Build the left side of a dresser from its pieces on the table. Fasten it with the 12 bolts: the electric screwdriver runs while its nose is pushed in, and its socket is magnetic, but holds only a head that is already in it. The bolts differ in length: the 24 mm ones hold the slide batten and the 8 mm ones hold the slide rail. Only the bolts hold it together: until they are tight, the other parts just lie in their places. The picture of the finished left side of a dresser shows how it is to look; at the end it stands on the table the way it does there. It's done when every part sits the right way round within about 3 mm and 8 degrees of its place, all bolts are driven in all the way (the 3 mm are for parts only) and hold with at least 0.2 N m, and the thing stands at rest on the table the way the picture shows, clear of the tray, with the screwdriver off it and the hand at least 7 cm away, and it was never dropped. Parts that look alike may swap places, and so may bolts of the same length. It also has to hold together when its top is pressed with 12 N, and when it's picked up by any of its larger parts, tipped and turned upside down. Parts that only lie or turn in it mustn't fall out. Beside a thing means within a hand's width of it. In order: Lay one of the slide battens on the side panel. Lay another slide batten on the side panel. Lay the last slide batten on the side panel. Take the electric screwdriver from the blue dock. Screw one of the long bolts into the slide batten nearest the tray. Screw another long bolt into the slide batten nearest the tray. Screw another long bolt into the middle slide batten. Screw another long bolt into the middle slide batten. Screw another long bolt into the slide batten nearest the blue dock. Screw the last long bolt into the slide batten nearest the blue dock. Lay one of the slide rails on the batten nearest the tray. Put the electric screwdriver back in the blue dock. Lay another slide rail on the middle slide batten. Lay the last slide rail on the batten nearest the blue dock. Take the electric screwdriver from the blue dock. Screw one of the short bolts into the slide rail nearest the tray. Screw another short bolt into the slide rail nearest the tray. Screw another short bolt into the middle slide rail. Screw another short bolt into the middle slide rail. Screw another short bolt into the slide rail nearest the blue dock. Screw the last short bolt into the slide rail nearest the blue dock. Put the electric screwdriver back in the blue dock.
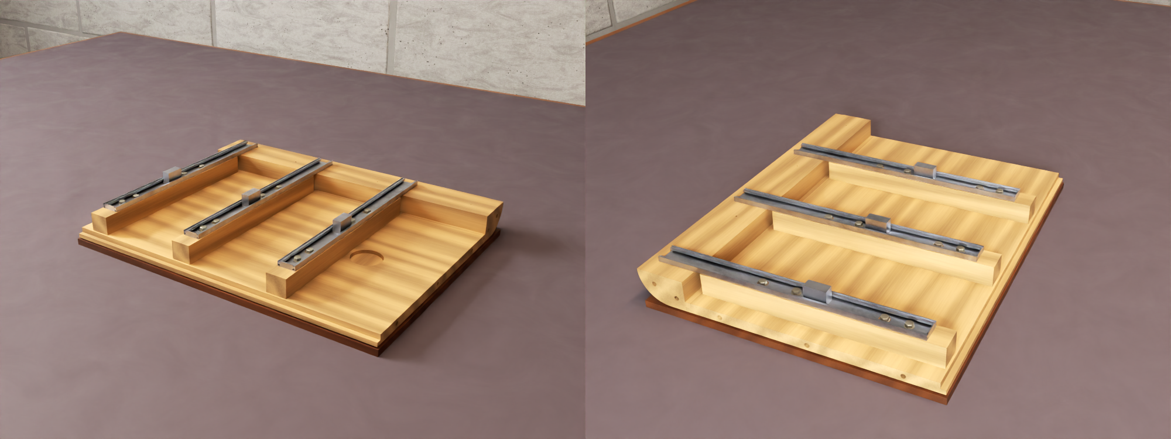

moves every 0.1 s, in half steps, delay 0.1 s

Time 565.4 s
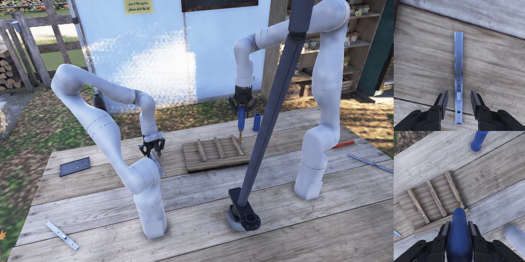C534 R546648498500600500597500476032e600535453 L434699489499600500412499452042e383577448

hold
R500498500
hold
hold
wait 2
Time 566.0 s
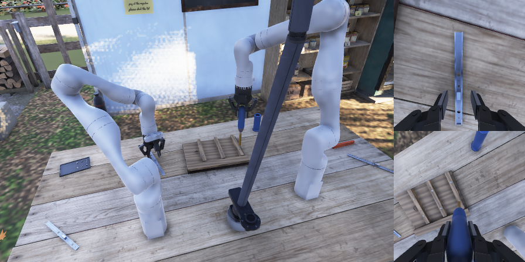C534 R546648498500600500597500476032e600535452 L434699489499600500412499452042e383577448

hold
hold
hold
hold
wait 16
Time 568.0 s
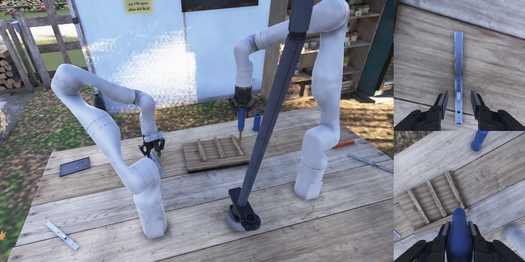C534 R546648498500600500597500476032e600535452 L434699489499600500412499452042e383577448

hold
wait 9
R499502502
R499504502
R500504500
